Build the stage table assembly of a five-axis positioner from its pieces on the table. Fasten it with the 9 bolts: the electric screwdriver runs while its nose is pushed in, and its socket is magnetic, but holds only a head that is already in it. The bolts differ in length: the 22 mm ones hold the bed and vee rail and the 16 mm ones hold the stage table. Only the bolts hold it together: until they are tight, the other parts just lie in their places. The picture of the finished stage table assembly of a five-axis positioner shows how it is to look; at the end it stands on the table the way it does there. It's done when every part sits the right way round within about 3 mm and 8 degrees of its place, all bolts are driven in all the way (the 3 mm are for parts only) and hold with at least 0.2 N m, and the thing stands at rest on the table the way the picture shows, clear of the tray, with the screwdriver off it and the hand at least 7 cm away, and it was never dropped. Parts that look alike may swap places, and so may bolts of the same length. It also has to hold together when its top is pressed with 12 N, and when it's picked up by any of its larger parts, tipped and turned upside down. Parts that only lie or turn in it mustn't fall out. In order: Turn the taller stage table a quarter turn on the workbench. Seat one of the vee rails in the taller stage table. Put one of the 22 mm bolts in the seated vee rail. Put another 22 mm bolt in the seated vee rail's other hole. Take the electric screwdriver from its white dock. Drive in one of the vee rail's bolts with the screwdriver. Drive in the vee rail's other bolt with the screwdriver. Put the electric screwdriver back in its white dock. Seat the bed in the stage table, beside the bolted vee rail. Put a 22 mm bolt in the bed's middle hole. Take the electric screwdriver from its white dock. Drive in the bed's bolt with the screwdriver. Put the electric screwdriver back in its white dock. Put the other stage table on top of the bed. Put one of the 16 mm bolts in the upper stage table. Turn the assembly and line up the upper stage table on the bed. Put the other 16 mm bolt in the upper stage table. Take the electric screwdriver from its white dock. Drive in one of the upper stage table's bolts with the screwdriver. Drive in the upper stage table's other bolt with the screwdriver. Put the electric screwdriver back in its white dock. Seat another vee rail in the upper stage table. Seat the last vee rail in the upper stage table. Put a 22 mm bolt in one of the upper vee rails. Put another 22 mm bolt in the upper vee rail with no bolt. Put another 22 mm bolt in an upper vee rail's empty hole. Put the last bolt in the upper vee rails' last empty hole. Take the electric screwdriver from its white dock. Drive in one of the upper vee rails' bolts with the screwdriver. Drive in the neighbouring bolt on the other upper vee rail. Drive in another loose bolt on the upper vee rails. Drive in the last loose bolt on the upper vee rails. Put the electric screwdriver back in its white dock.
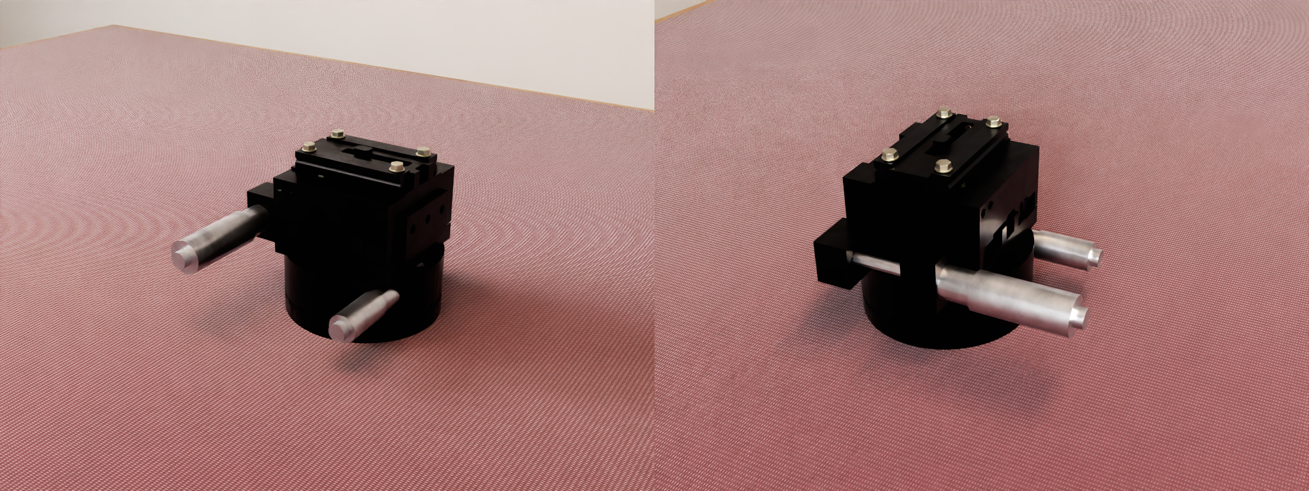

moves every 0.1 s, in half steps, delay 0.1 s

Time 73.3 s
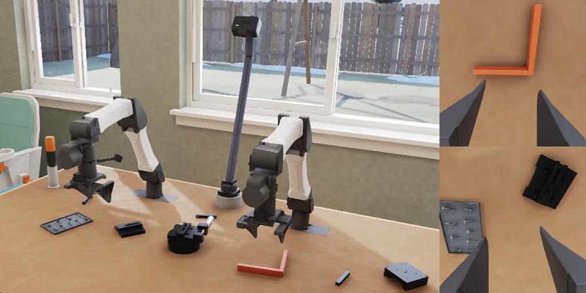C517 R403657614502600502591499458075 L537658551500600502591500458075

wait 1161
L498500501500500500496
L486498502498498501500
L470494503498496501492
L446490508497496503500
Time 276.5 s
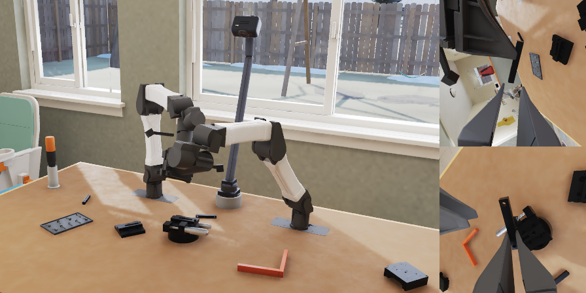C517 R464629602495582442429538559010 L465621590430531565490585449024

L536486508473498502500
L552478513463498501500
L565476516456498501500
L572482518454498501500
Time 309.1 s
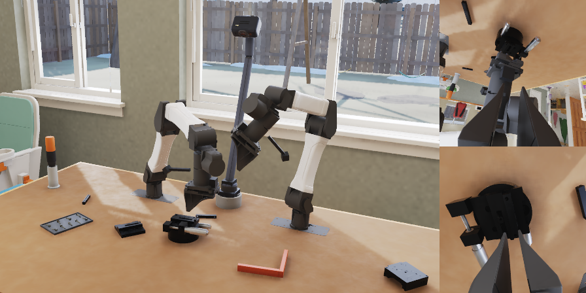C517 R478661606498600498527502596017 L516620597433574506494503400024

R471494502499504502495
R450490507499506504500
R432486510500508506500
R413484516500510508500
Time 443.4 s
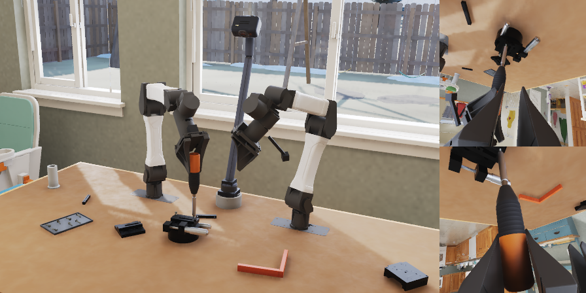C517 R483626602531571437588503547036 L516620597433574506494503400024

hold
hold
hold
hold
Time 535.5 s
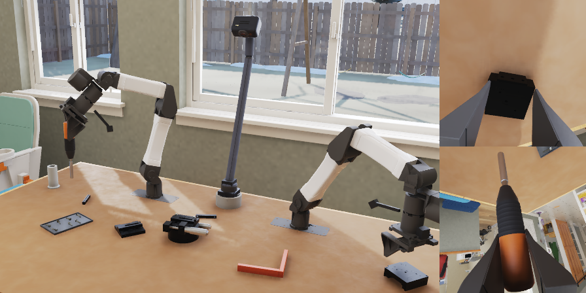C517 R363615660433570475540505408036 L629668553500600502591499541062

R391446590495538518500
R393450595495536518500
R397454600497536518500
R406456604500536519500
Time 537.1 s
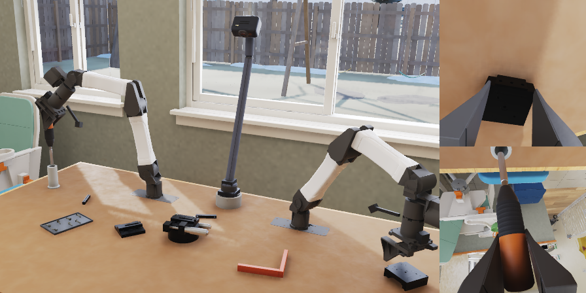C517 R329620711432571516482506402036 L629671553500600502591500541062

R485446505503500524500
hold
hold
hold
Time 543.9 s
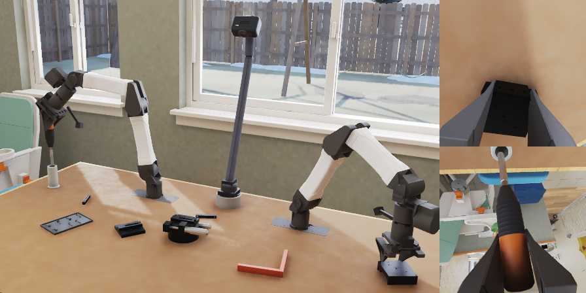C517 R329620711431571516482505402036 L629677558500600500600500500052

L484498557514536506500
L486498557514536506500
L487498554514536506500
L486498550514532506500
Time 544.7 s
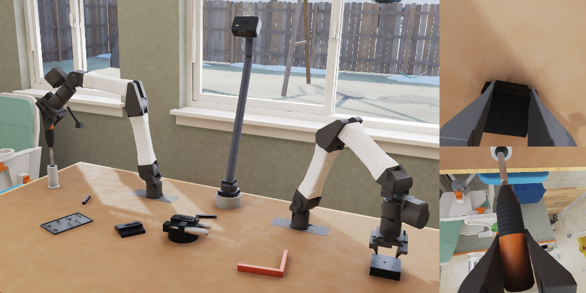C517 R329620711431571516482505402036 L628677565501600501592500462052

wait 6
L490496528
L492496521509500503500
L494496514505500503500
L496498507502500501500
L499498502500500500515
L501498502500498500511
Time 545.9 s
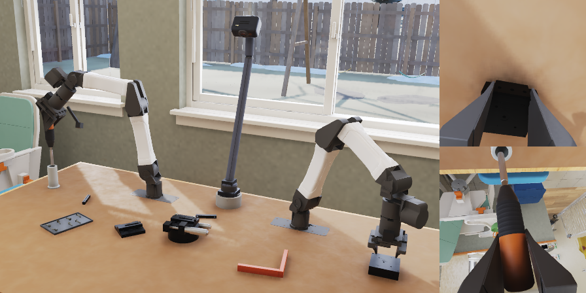C517 R329620711431571516482505402036 L628677565501600501591500460054

hold
hold
L499496504
L502488506
L504480507
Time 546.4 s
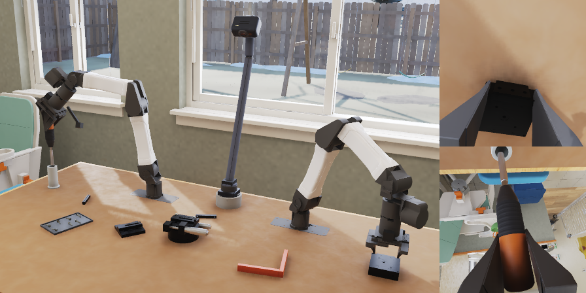C517 R329620711431571516482505402036 L628677565501600502592500460063

L504468505500498500500
L503460503
L502460501
L502468499
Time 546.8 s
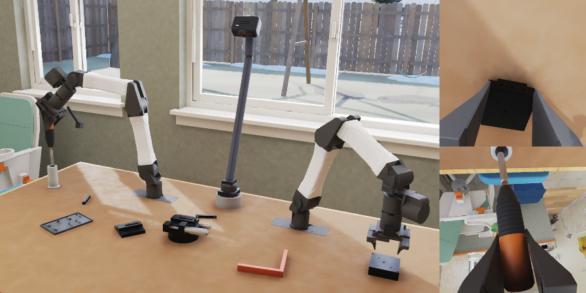C517 R329620711431571516482505402036 L629672566500600502592501461063

L502478499
hold
hold
hold
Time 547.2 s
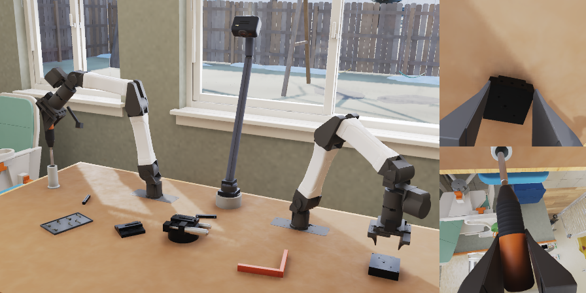C517 R329620711431571516482505402036 L629669566500600503592501461063

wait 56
L501494502498490499500
L498494507498478499500
L495496510499466498500
L491496513499458498500
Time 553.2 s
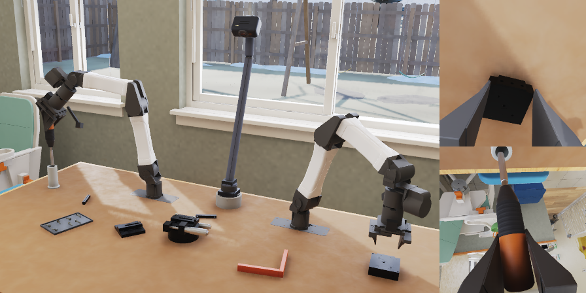C517 R329620711431571516482505402036 L628669567500600502595500468063

L488498514499454498500
L486498515499452498500
L485500513499452498500
L486500510499450498500
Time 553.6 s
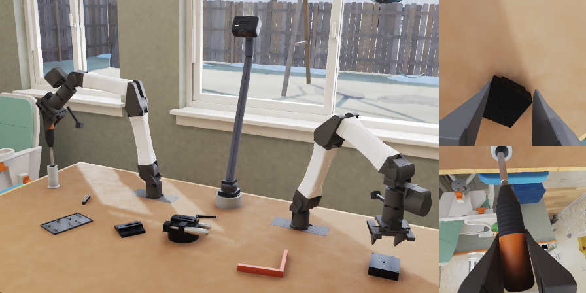C517 R329620711431571516482505402036 L626669569501600502600500494063

L488500510499452498500
L488500508499452498500
L490498507499452498500
L489498505499452498500
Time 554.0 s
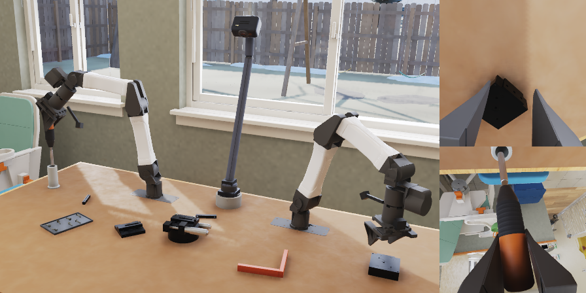C517 R329620711431571516482505402036 L624669571500600502597499522063

L490500503499452496500
L489500503499452496500
L488500502499452498500
L490498501499452498500
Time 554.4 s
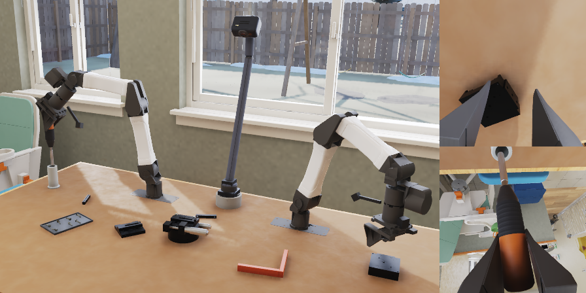C517 R329620711431571516482505402036 L622669571501600502587498549063

L492498500499452498500
L491500499499450498500
L493500498499450498500
L493500498499452498500
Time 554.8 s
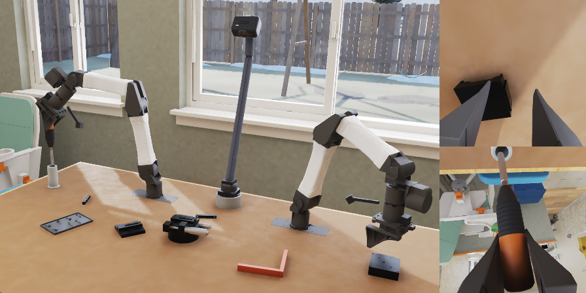C517 R329620711431571516482505402036 L620669571501600502570498572063

L495500497499452498500
L497500497499452498504
L499500496499452496500
L499502496499452496497
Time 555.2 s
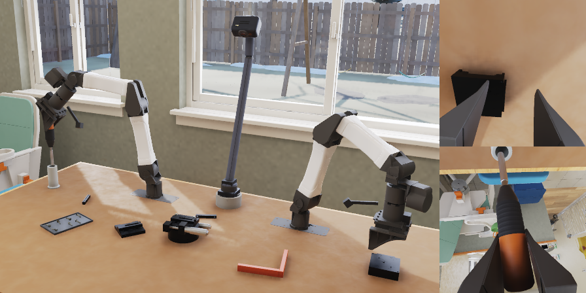C517 R329620711431571516482505402036 L619669570501600502547498588067

L499502496499452498500
L500500494499452498500
L502500493499452498500
L502500493499452498500
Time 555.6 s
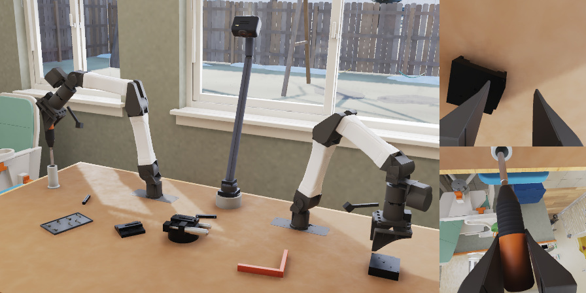C517 R329620711431571516482505402036 L619670569501600502520497598064

L505500494499452498500
L505500494499452496500
L506500494499452496500
L506502492499452498500
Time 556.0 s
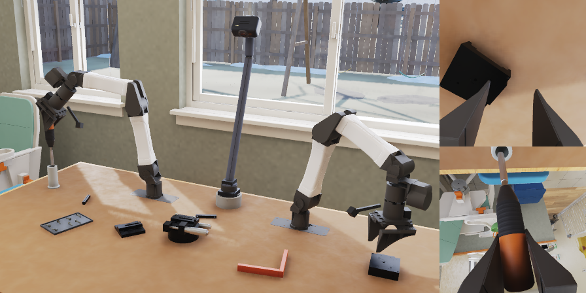C517 R329620711431571516482505402036 L619670568502600503492498600064

L508502493499452498500
L510500493499450498500
L511500495499450498500
L513502496499452496500
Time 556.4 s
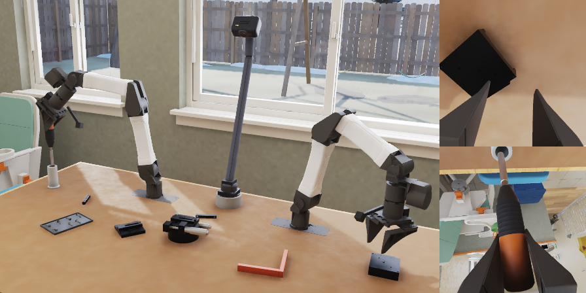C517 R329620711431571516482505402036 L621670567501600503464498593064

L514502498499452496500
L514500498499452498500
L516500497499452498500
L516500499499452498500
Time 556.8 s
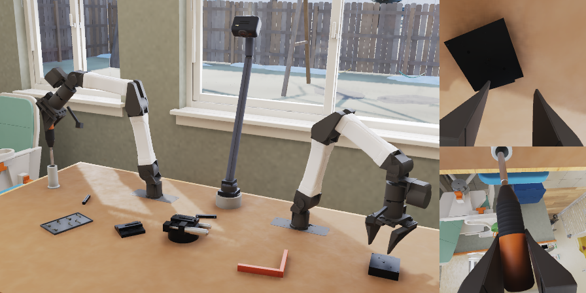C517 R329620711431571516482505402036 L623670566502600503439499579064

L517500501499452498500
L518500503499452498500
L518500503499454498500
L518500503499460498500
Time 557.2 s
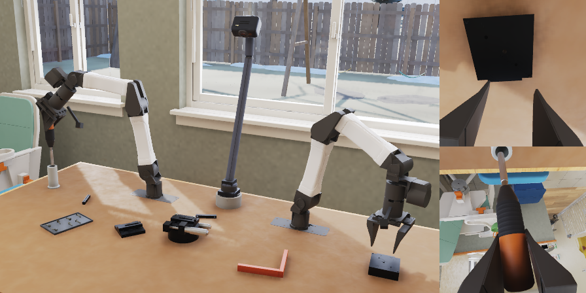C517 R329620711431571516482505402036 L626671566502600503419500559064

L516500504499466498500
L514500504499472498500
L509500503499480498500
hold
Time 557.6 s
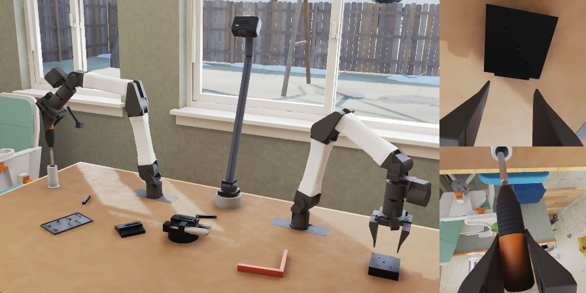C517 R329620711431571516482505402036 L628671566502600503410500543064

hold
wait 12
L502502501
L502512499
L502520499
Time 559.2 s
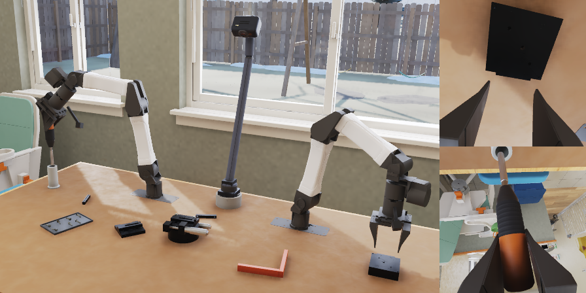C517 R329620711431571516482505402036 L628671566502600503409500540064

L502526499
L502530499
L500536500500500500500
L498534499
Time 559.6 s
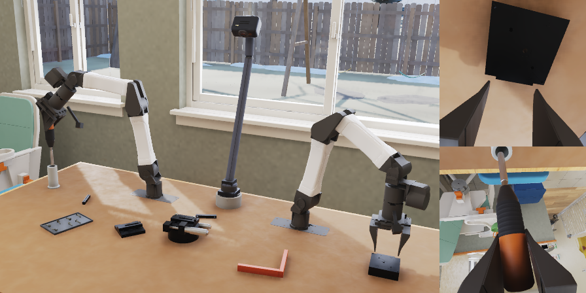C517 R329620711431571516482505402036 L628675566502600502408501540064

L495532497
L494524495
L494520495
L496514495
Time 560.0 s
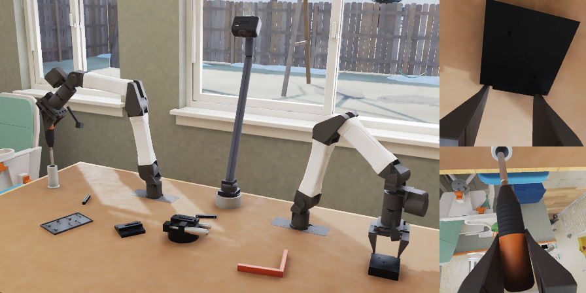C517 R329620711431571516482505402036 L628679565502600502408501540064

hold
hold
hold
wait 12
L497506497500500500460
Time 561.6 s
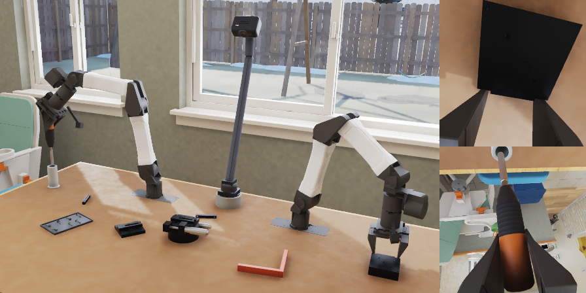C517 R329620711431571516482505402036 L628681565502600502408501540064

L497506497500500500460
L497504497500500500460
L497504497501500502490
L497504497501500502490
L498496492498500501490
L500486487494500500500
L503474482491500499500
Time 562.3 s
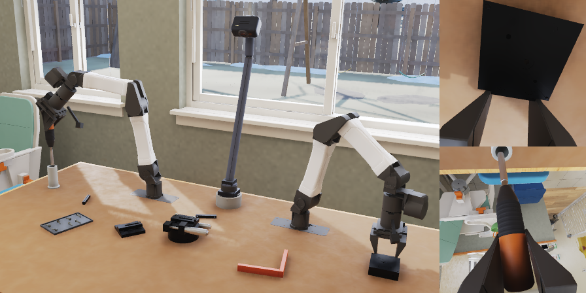C517 R329620711431571516482505402036 L628681565503600503408501540052

L504460478489500497500
L505446475487502498500
L507434475
L506430473
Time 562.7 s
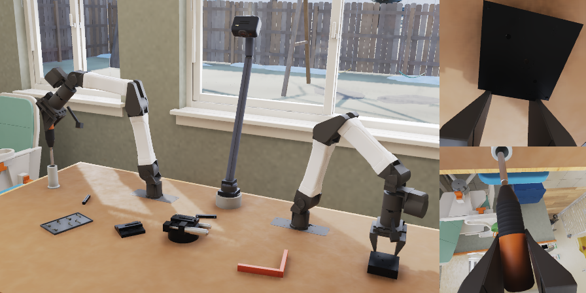C517 R329620711431571516482505402036 L627678565502600504409500541052

L506434473
L505450475
hold
L504470478
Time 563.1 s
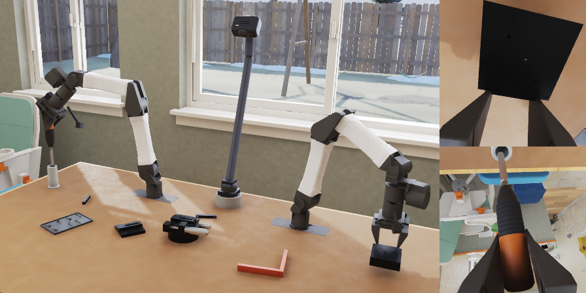C517 R329620711431571516482505402036 L628672564502600503408501540052

L504472478
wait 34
L499472475486504496500
L484472474487514498500
L466472471487526498500
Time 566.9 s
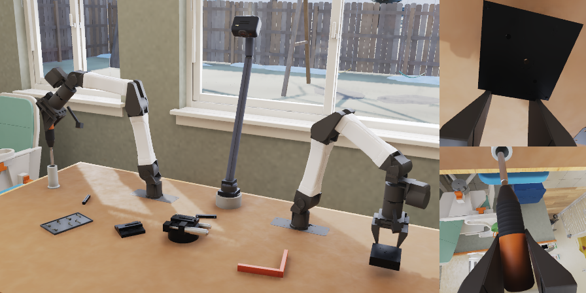C517 R329620711431571516482505402036 L627672564502600503409501541052

L448474472487538500500
L436476474490544501500
L432478477490548501500
L433478479490548501500
